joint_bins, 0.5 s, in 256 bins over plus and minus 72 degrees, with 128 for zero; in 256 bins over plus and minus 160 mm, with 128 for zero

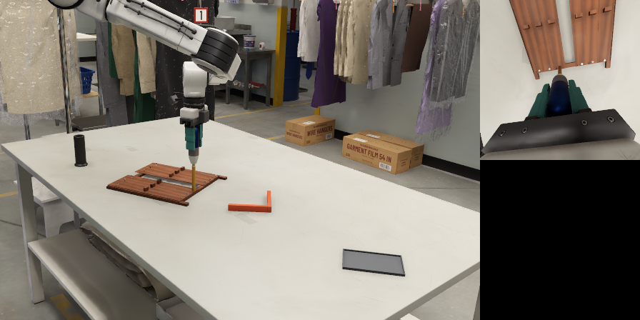R joints 50 69 -111 101 -116 75 -57, 712 45 169, -1 0 -100, 90 43 -1, 34. Torso joints 603. Base. Camera -189 -1248 644, 61 72 -32, 77 -64 3

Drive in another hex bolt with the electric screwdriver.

125 129 130 123 134 131 124 1 128 128 128 128
